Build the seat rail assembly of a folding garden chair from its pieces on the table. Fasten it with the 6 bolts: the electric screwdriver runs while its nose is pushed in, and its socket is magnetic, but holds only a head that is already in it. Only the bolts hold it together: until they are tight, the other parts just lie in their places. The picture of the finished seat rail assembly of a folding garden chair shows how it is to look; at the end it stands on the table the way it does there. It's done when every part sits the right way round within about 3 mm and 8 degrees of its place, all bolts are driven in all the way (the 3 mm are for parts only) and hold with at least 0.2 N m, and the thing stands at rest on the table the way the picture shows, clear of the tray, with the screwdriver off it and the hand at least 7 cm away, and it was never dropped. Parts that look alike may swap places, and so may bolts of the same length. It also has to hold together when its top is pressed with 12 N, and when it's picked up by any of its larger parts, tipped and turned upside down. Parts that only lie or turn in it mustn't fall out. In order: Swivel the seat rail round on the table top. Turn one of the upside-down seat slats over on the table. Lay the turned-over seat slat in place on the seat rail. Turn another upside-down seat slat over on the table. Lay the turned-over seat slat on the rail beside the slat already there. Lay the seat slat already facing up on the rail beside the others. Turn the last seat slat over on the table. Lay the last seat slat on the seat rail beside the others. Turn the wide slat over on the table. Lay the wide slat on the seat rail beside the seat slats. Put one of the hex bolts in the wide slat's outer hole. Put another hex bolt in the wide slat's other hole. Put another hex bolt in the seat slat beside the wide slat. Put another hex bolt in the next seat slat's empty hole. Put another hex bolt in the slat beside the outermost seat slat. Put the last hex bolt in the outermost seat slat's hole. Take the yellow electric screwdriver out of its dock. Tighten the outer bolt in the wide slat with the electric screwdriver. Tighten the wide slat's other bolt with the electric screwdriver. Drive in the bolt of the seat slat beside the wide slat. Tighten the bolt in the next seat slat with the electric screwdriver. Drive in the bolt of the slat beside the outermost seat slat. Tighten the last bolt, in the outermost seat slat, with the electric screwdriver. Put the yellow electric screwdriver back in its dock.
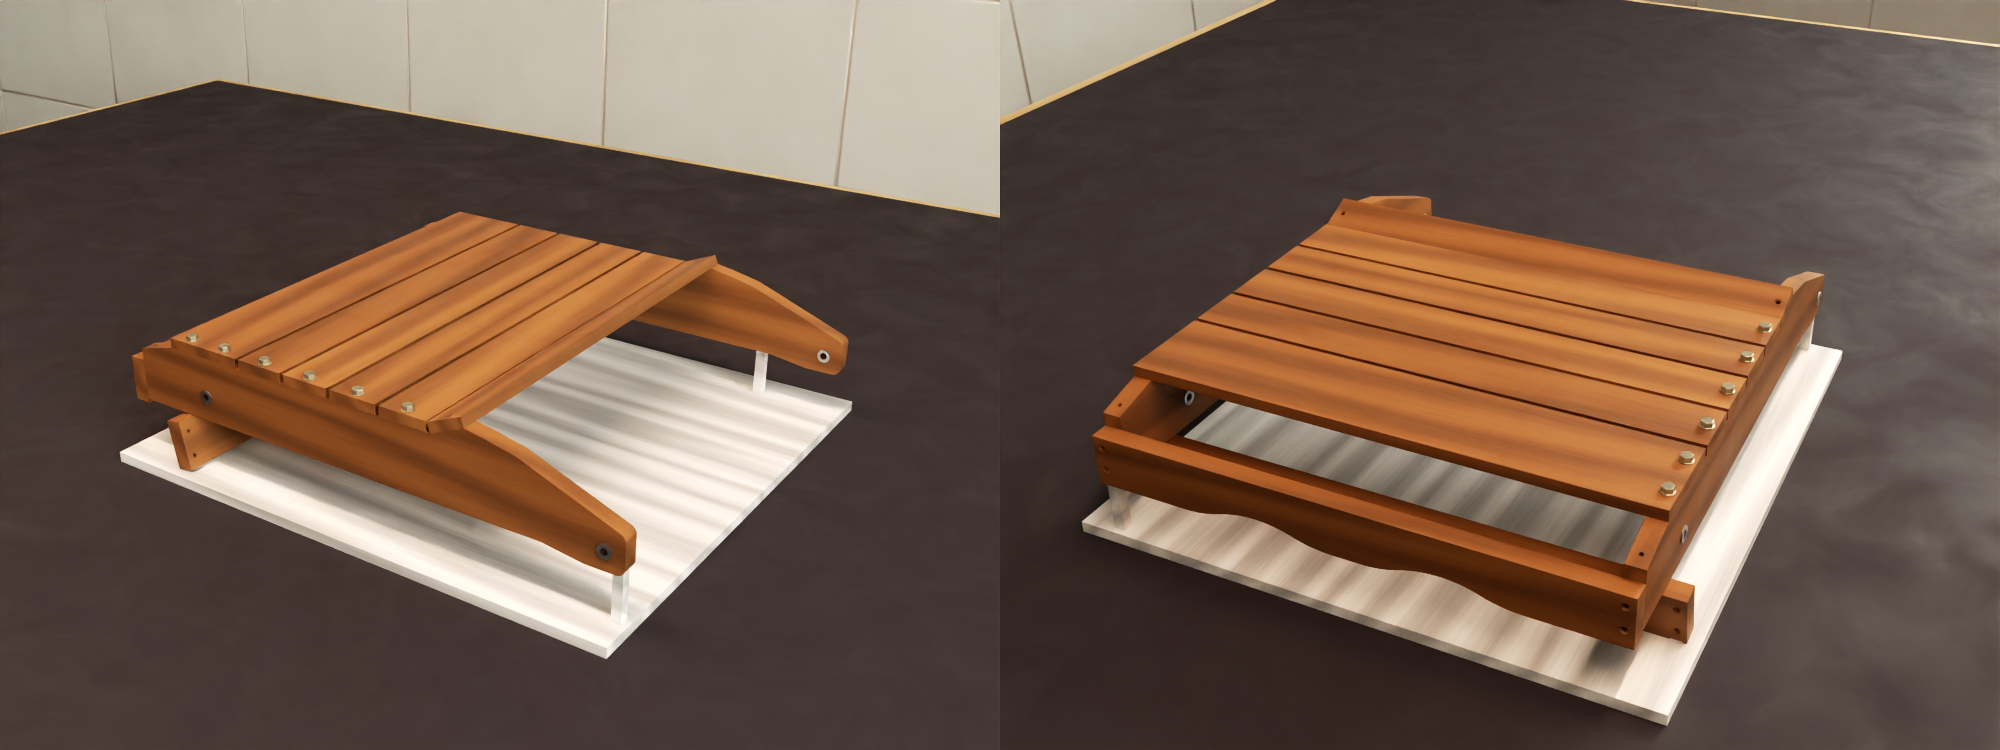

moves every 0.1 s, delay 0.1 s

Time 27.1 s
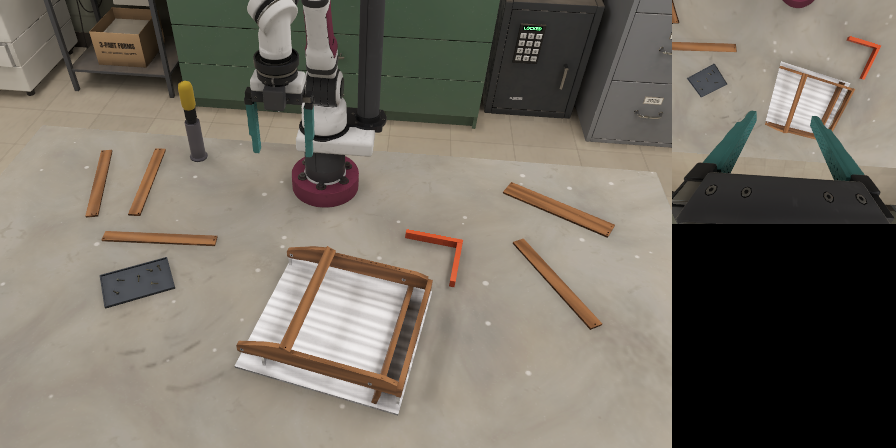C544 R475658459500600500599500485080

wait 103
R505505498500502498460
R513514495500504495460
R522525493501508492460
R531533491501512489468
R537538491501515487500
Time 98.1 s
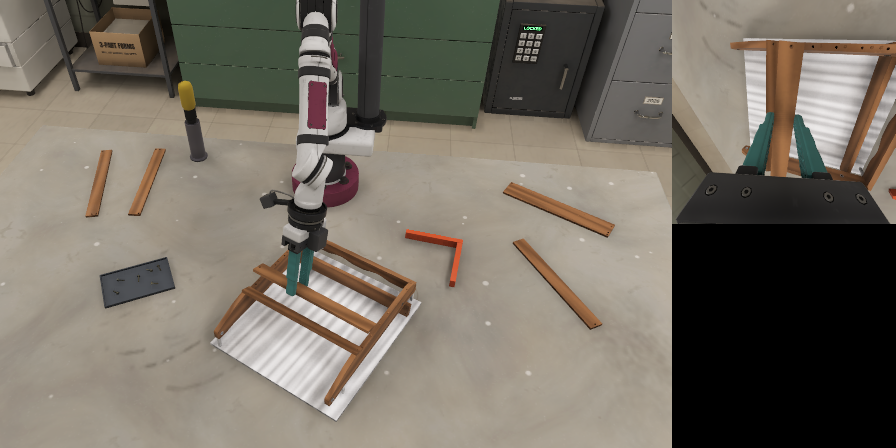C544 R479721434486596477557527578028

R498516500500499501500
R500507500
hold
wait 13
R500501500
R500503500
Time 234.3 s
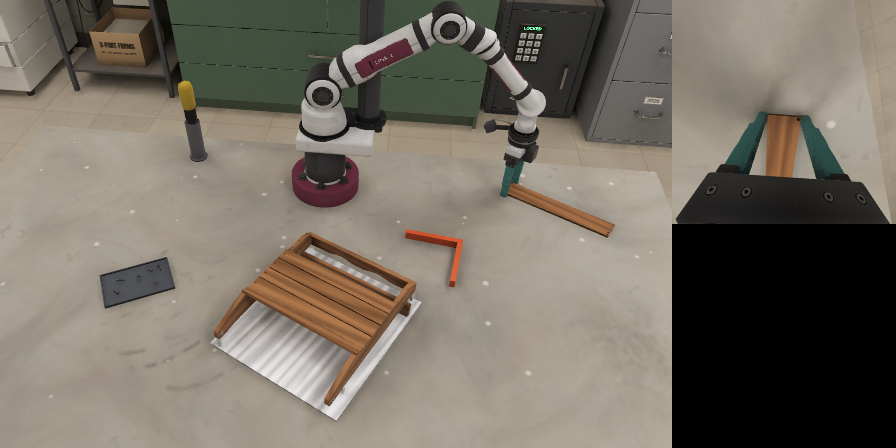C544 R608750541500600500562500578048

R500500500500500500490
R500500500500500500490
R500500500500500500490
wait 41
R500491500
R500478499
R496468488497493502500
R491464474492484505500
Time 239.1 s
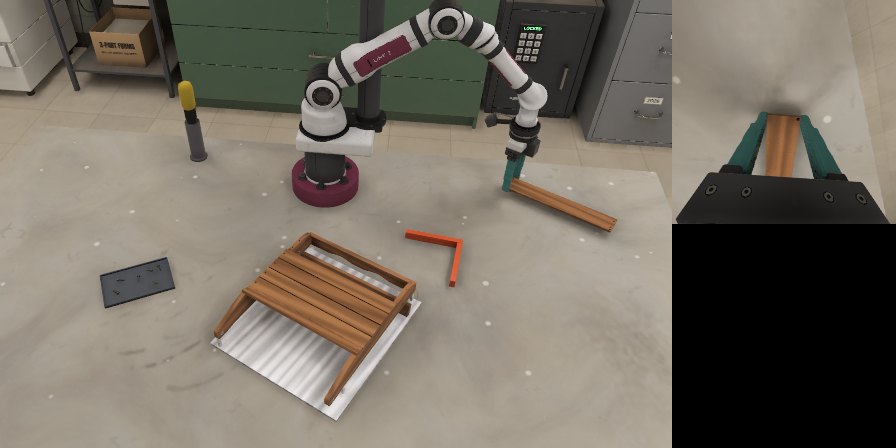C544 R608744541500600500562500579048

R488467461488479508500
R487471452486477510500
R486472449485476512500
R486471448485477513500
R486469449485480513500
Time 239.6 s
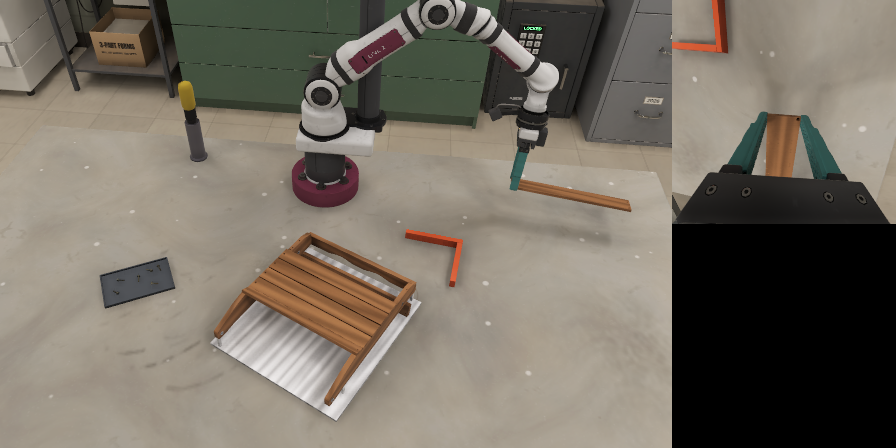C544 R602727518489597477524525594048

R486468451485482514500
R486466453486483514500
R485464455486484515500
R484462456486486515500
R484461457486488516500
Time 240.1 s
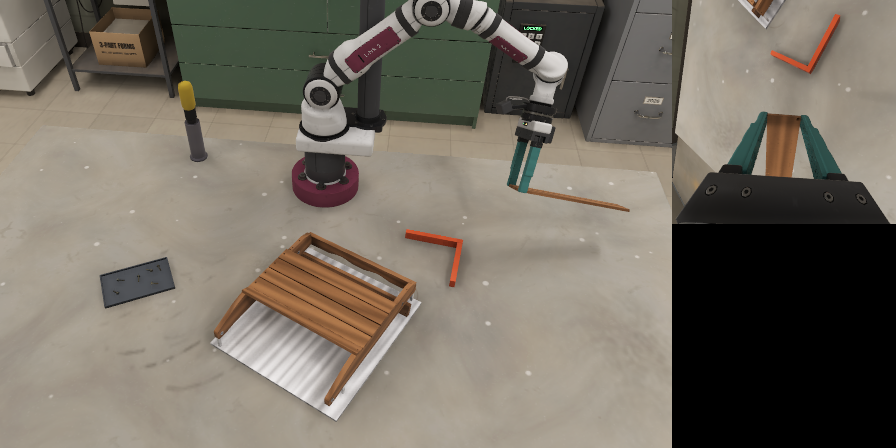C544 R596709494478584450486548587048

R483461457486490517500
R482461456485491518500
R481463455484491521500
R481466453483492523500
R482470452481493525500
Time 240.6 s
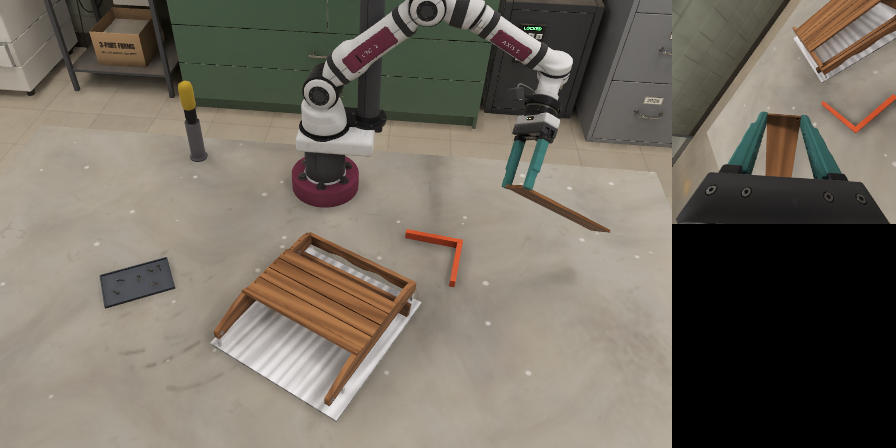C544 R587689472466559427454557568048

R485474452480493528500
R490479455480492529500
R495486458481491529500
R501495462482490529500
R507502467483489530500
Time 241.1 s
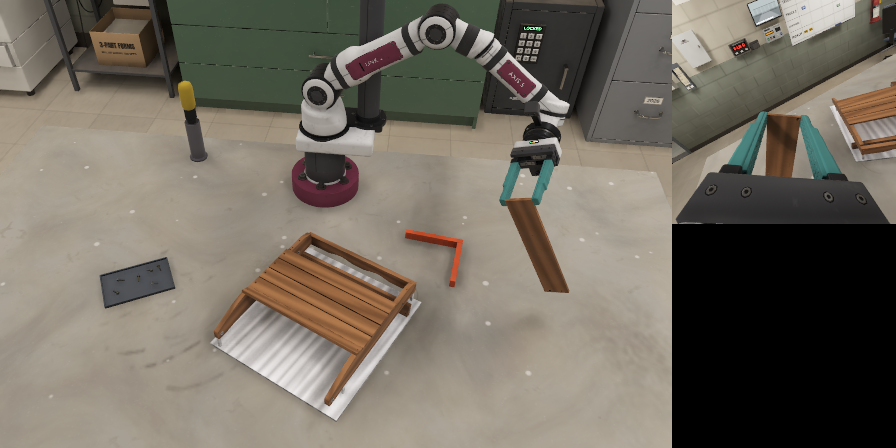C544 R583679448459511409420544542048

R512508472484487530500
R516514477485486529500
R518521494488488524500
R518526515492491518500
R514526533496494510500
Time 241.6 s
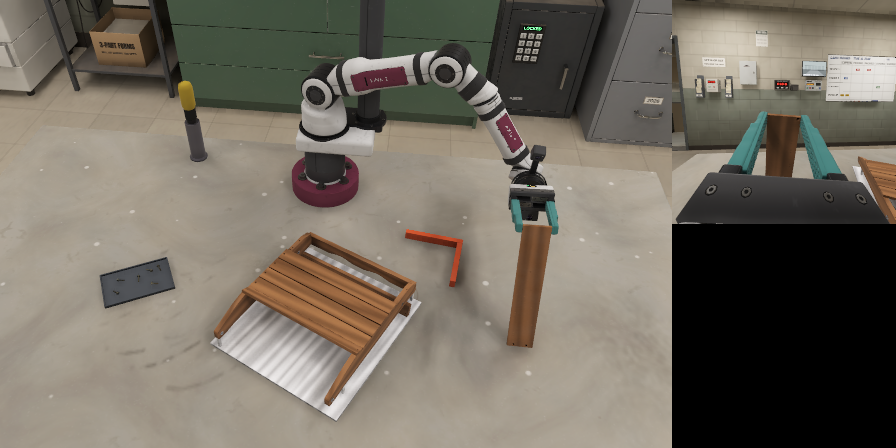C544 R590687440483472406402508516048

R510523544
R506528546508500500500
R505530543518501498500
R505530537526501496500
R504528532531501496500
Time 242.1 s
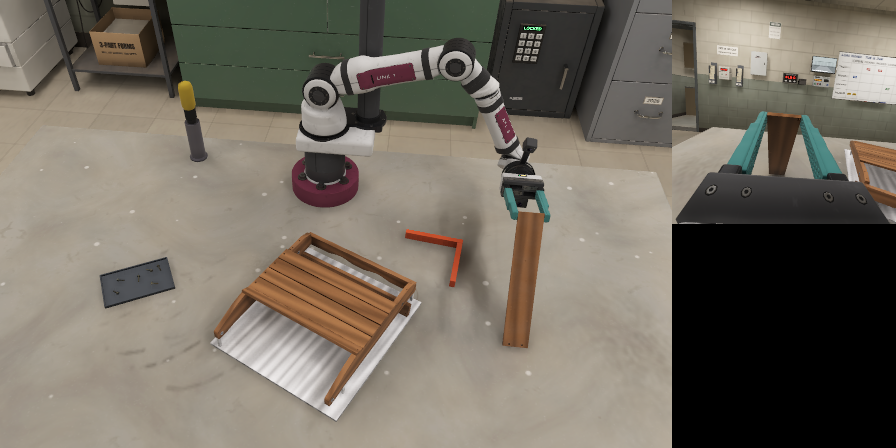C544 R594700462488483402401502512048

R503528529535501496500
R503529528536501495500
R503531527536501494500
R503532526536500494500
R503532524537500495500
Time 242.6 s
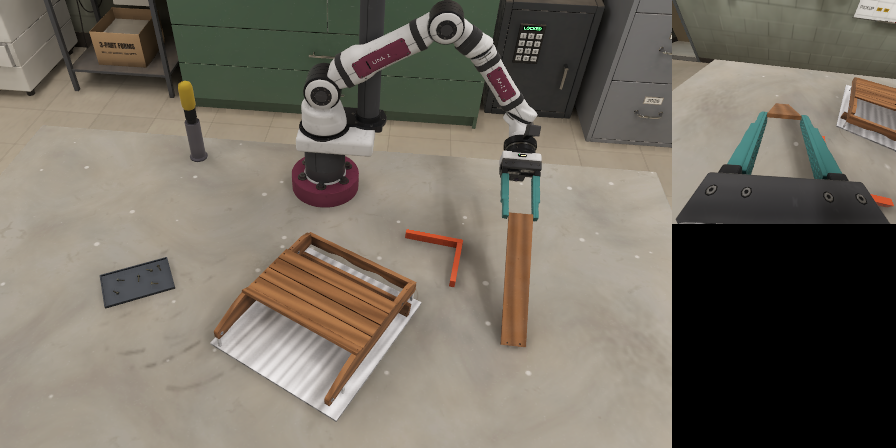C544 R595715477487542410401501514048

R504533523537500495500
R504534521536500494500
R504534518535500494500
R503533515534500495500
R502533513533500495500
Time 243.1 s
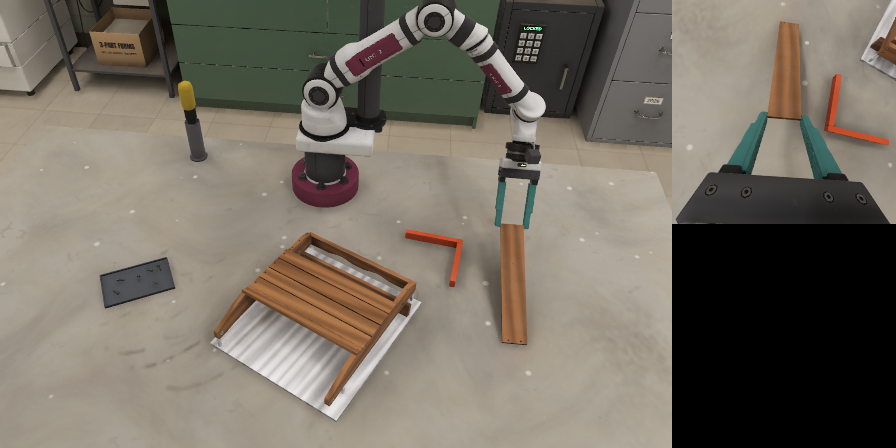C544 R597731488493588453401500515048

R502532511531501495500
R502531508528501495500
R502526505520500495500
R501522503512500497500
R500514502505500499500
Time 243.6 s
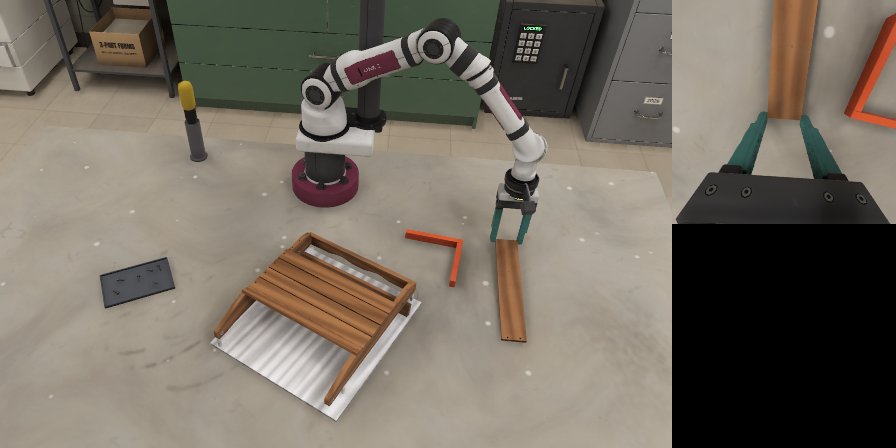C544 R598747491499600496401500515048

R500506500
hold
hold
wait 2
R500500500500500500519
hold
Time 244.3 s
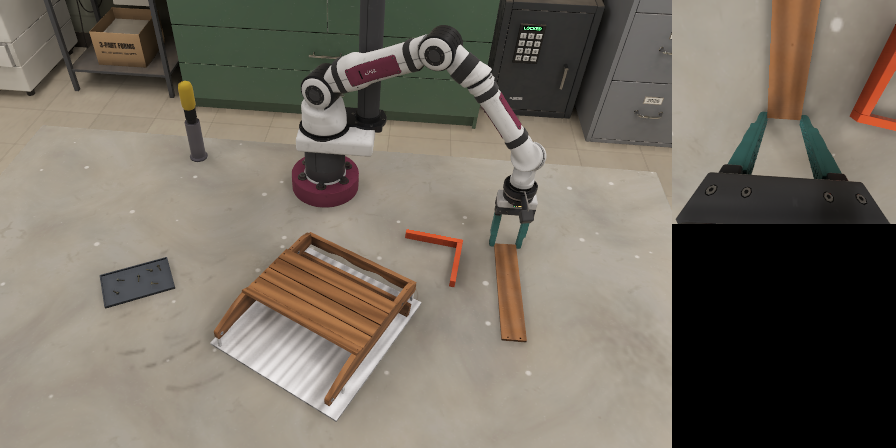C544 R598749491500600499401500515048

hold
hold
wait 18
R499498496500500500503
R498495487
R497495475
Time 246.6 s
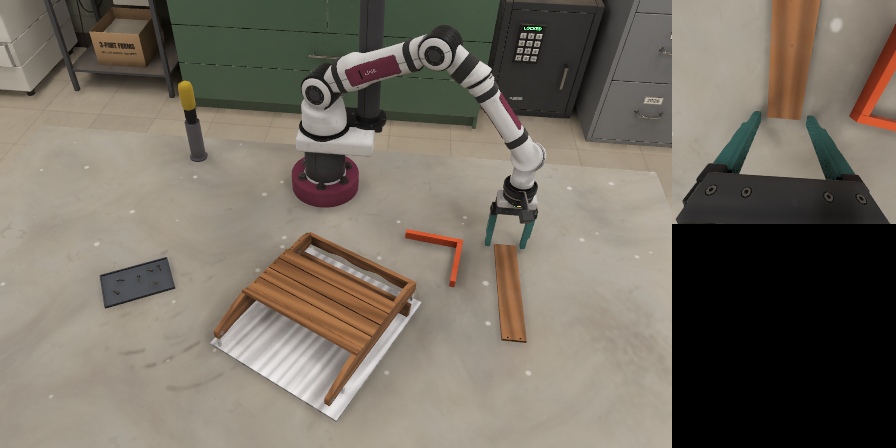C544 R598749491500600499401500515067

R494498461500500500496
R493499453
R492500450
R492501449500501500505
R492502449499500500514
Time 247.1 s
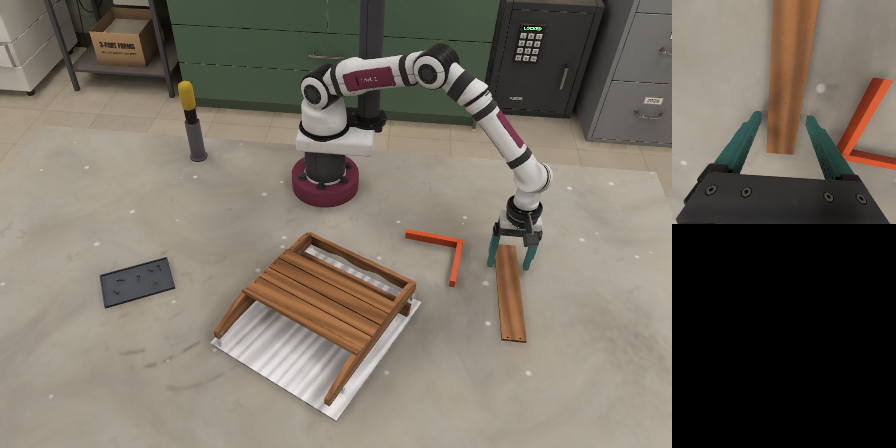C544 R595748471500600500401500515065

R494501455
R496500465
R497500477
R499501488499501499486
hold
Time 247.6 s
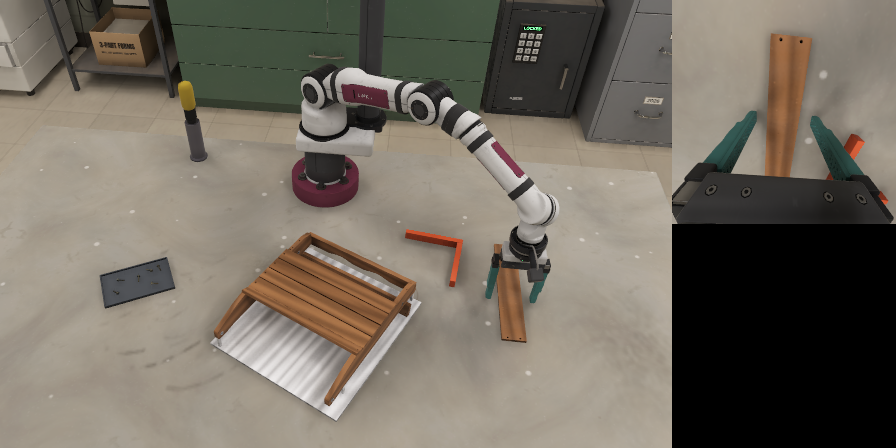C544 R592748450499600500401499515079

hold
hold
hold
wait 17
R500501500
R501502500
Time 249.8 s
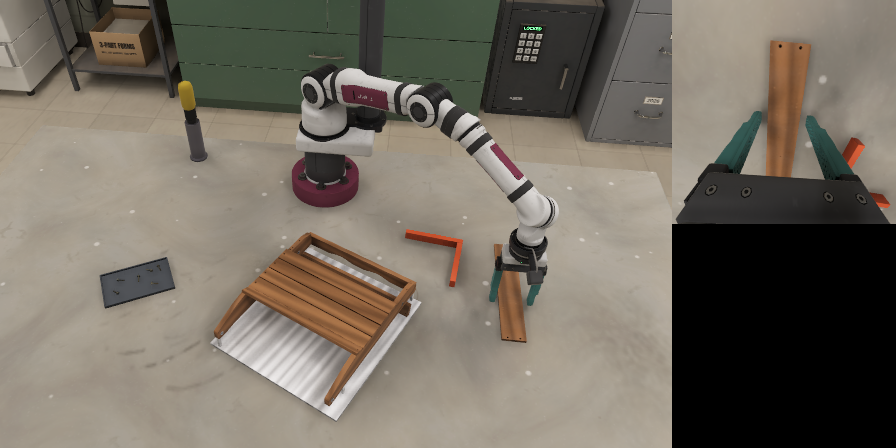C544 R592748449500600499401500516065

R501503500
R500503500
R499503500
hold
R500502500
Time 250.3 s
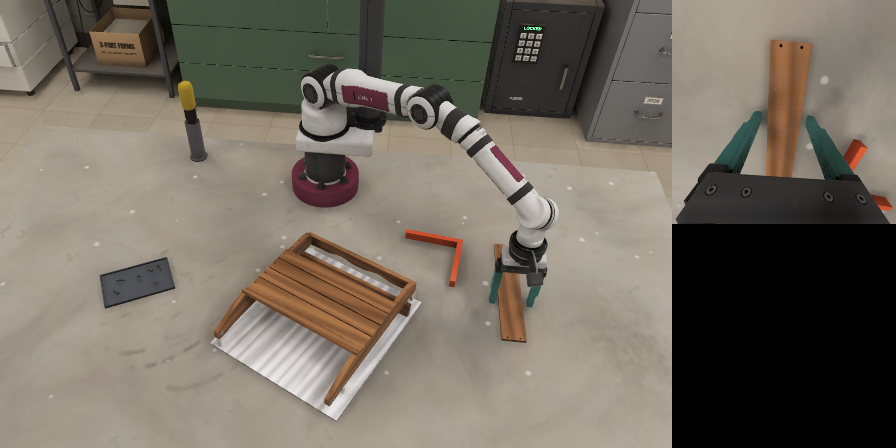C544 R592750449500600499401500516065

R501502500
R500502500
R500503500
R500504500
R500500500
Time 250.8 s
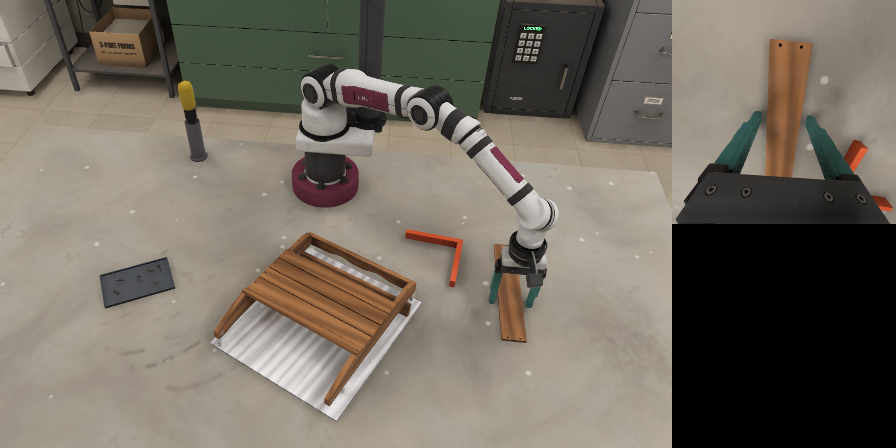C544 R592750449500600499401500516065

hold
hold
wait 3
R500500500500500500460
R501500500500500500460
R501500500500499500460
